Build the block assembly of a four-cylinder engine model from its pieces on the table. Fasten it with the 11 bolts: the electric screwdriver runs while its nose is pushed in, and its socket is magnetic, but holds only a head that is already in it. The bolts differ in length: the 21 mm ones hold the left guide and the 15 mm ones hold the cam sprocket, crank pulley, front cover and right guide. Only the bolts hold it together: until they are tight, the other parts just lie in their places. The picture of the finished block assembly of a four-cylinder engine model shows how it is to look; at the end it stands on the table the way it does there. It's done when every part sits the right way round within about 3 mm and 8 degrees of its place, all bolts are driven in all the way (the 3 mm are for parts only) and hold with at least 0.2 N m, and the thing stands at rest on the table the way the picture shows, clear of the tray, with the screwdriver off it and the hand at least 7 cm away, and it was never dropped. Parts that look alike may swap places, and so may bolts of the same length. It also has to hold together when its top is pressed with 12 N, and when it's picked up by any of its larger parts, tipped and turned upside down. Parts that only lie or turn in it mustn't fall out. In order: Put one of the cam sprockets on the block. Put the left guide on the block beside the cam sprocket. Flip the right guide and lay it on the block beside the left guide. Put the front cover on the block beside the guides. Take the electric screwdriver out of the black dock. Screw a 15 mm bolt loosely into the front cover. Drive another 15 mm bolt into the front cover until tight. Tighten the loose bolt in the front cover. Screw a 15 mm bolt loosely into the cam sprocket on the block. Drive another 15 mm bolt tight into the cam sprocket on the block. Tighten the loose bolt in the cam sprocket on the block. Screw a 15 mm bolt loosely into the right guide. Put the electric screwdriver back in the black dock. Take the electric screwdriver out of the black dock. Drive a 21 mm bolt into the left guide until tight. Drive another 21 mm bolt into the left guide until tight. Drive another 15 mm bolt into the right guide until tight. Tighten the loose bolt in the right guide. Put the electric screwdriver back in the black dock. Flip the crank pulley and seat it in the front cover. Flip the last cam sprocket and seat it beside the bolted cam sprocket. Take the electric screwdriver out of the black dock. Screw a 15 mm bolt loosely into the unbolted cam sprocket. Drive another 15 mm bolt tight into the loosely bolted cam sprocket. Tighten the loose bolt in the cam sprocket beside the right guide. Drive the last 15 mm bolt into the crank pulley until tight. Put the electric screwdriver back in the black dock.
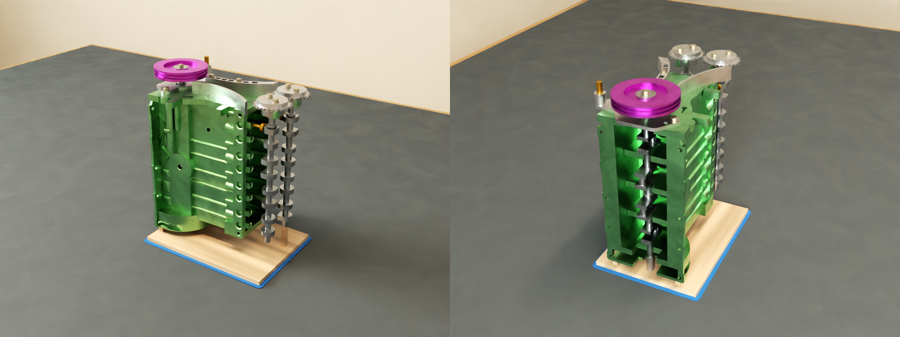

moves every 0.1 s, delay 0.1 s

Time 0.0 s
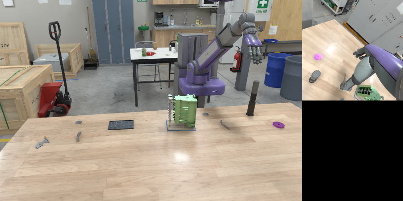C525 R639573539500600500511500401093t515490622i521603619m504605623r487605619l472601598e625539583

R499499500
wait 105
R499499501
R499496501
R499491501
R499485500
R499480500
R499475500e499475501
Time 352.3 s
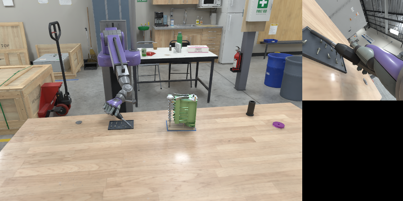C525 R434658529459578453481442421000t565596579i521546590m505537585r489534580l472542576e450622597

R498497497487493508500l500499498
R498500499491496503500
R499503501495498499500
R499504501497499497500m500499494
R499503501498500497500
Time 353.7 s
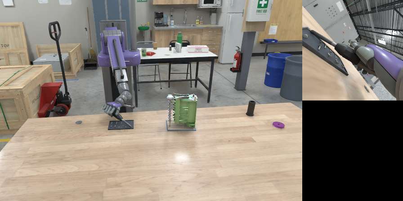C525 R433659528460566437489428431000t565596579i521546590m505537585r489534580l472542576e447630599

R499496501
R498492503
R496487504
R494482505
R494483504
R496489502
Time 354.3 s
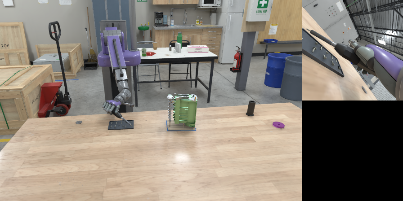C525 R432654529459566437490428431000t566596579i521546590m505537585r489534580l472542576e446625601

hold
hold
hold
hold
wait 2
R499498501501500499500
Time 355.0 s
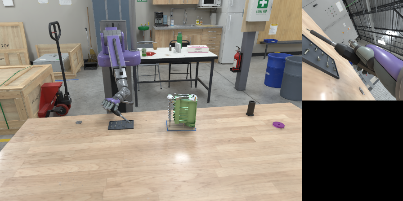C525 R431653529459566437490428431000t566596579i521546590m505537585r489534580l472542576e446625601

hold
hold
hold
hold
hold
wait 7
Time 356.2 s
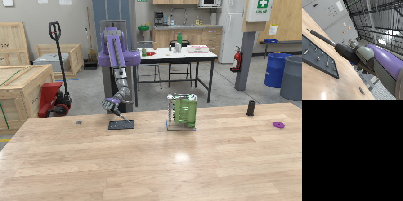C525 R431653529459567437490429431000t566596579i521546590m505537585r489534580l472542576e445624601

hold
hold
hold
hold
hold
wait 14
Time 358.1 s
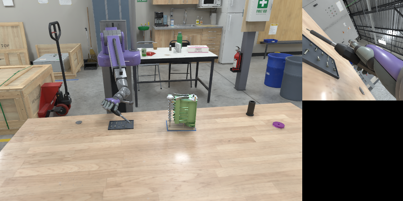C525 R431653529459567437490429431000t566596579i521546590m505537585r489534580l472542576e445624601

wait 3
R500498501
R503493499500499500500
R507486498500499501500
R512477496501498502500
R518470494501497503500
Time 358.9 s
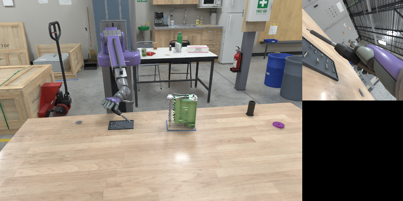C525 R433650528459566437491429431000t566596579i521546590m505537585r489534580l472542576e447621601

R523464492502495505500
R526459492502495506500
R527456492502495507500
R528455493502494508500
R528453493502494508500
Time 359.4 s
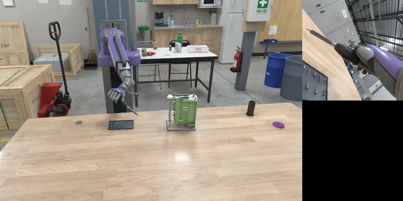C525 R446631524457564436504431428000t566596579i521546590m505537585r489534580l472542576e455605598

R528452493502494508500
R529453493502495509500
R531454494503495510500
R531455496503495510500
R532455497503494509500
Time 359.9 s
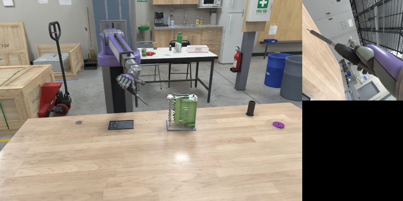C525 R461608520452560436522437425000t566596579i521546590m505537585r489534580l472542576e466586596

R533457496503494509500
R534460495503494510500
R537462495504494511500r500499496
R538463496505495511500
R542465496505495511500
